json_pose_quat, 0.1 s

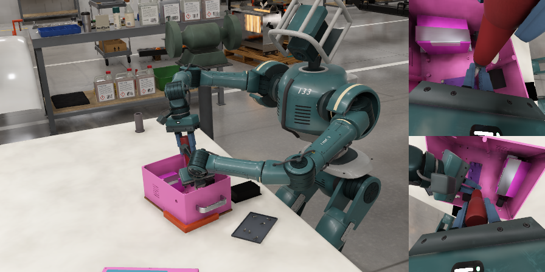R 488 -104 188, -5 19 -98, 49 -85 -19, 34. L 483 -79 76, -25 -67 -70, -96 25 11, 10. Base. Camera 1159 1205 833, -45 -81 -38, -86 51 -5
{"right": {"position": [0.488, -0.104, 0.188], "rotation": [0.100, -0.962, -0.256, -0.001], "gripper": 0.034}, "left": {"position": [0.483, -0.079, 0.076], "rotation": [0.335, 0.582, -0.716, 0.195], "gripper": 0.010}, "base": [0.000, 0.000, 0.000]}

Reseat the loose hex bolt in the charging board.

{"right": {"position": [0.487, -0.104, 0.187], "rotation": [0.101, -0.962, -0.256, 0.000], "gripper": 0.000}, "left": {"position": [0.482, -0.079, 0.076], "rotation": [0.326, 0.602, -0.701, 0.202], "gripper": 0.000}}
